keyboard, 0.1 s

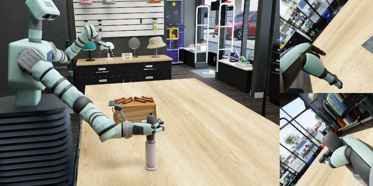R 70 371 932, 78 -4 62, 62 5 -78, 0, tips 10 42 98, 17 27 98, 5 37 64. L -241 253 1891, 3 100 -1, -100 3 -9, 55, tips 12 7 104, 12 -86 105, 5 -37 62. Base. Camera 543, -1 27 96, 100 3 0

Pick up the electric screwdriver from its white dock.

R> d1 r10
